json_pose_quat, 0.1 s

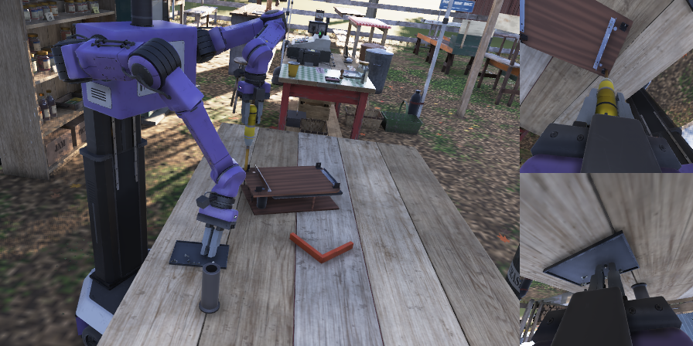R 503 -209 20, 10 -45 -89, 98 21 0, 11. L 366 161 264, 0 -1 -100, -49 -87 1, 34. Base. Camera 1014 -883 685, -44 78 -45, 84 53 10
{"right": {"position": [0.503, -0.209, 0.020], "rotation": [0.185, 0.610, 0.756, -0.150], "gripper": 0.011}, "left": {"position": [0.366, 0.161, 0.264], "rotation": [0.004, 0.967, -0.253, 0.001], "gripper": 0.034}, "base": [0.000, 0.000, 0.000]}

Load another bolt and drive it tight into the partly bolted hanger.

{"right": {"position": [0.504, -0.209, 0.027], "rotation": [0.179, 0.611, 0.757, -0.146]}, "left": {"position": [0.366, 0.161, 0.265], "rotation": [0.004, 0.967, -0.253, 0.002], "gripper": 0.000}}
